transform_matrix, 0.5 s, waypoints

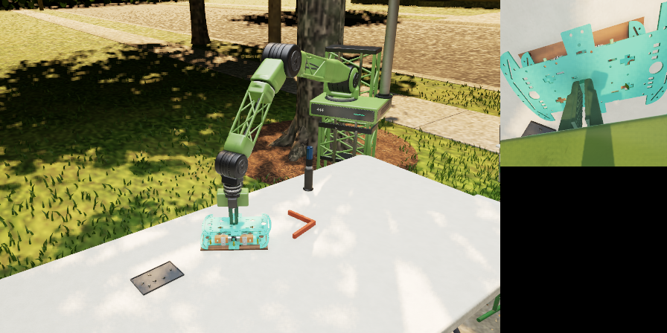R 1074 -43 825, 0 0 -100, -50 87 0, 7. Base. Camera 2158 681 1641, -78 -47 -41, -50 86 -2
matrix: -0.866 -0.501 0.001 1.074 -0.501 0.866 -0.003 -0.043 0.001 -0.003 -1.000 0.825; gripper: 0.007
base: 0.000 0.000 0.000

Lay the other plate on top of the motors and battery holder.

matrix: -0.866 -0.501 0.003 1.074 -0.501 0.866 -0.004 -0.042 -0.001 -0.005 -1.000 0.826; gripper: 0.000
base: 0.011 -0.007 0.000
